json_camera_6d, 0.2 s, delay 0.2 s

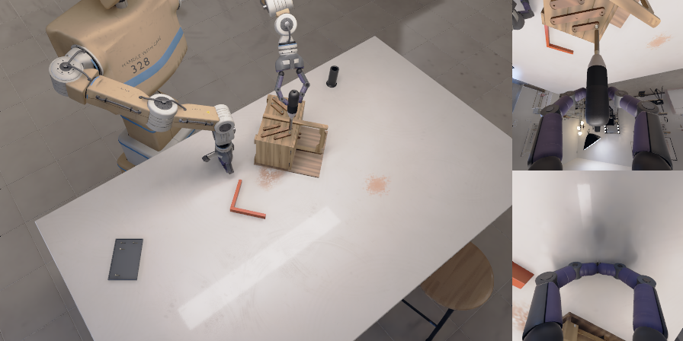R -123 -14 1656, -4 50 87, -50 -76 42, 0, tips 0 -8 128, 0 7 130. L 122 -233 1389, 13 95 29, 98 -17 13, 28, tips 0 22 145, 0 -23 146. Base. Camera 2135, 0 -55 -84
{"right": {"position": [-0.123, -0.014, 1.656], "rotation": [-0.863, 0.421, -0.281, -0.504, -0.757, 0.415], "gripper": 0.000, "thumb": [0.000, -0.008, 0.128], "index": [0.000, 0.007, 0.130]}, "left": {"position": [0.122, -0.233, 1.389], "rotation": [-0.178, -0.265, 0.948, 0.976, -0.172, 0.135], "gripper": 0.028, "thumb": [0.000, 0.022, 0.145], "index": [0.000, -0.023, 0.146]}, "base": [0.000, 0.000, 0.000]}

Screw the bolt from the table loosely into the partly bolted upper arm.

{"right": {"position": [-0.124, -0.014, 1.655], "rotation": [-0.863, 0.420, -0.280, -0.503, -0.758, 0.414], "gripper": 0.000, "thumb": [0.000, -0.006, 0.129], "index": [0.000, 0.003, 0.128]}, "left": {"position": [0.122, -0.233, 1.388], "rotation": [-0.178, -0.264, 0.948, 0.976, -0.172, 0.135], "gripper": 0.013, "thumb": [0.000, -0.007, 0.131], "index": [0.000, 0.017, 0.125]}, "base": [0.000, 0.000, 0.000]}
